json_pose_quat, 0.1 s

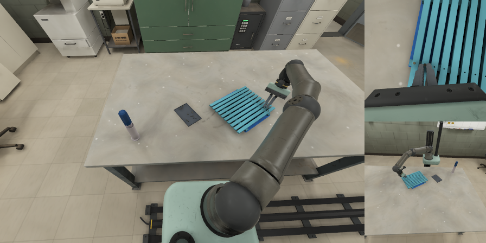R 551 -356 42, -34 31 -89, 67 74 0, 6. Base. Camera 5 149 670, 57 -1 -82, -2 -100 0
{"arm": {"position": [0.551, -0.356, 0.042], "rotation": [0.221, -0.349, -0.907, -0.085], "gripper": 0.006}, "base": [0.000, 0.000, 0.000]}

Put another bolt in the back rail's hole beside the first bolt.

{"arm": {"position": [0.551, -0.356, 0.040], "gripper": 0.000}}
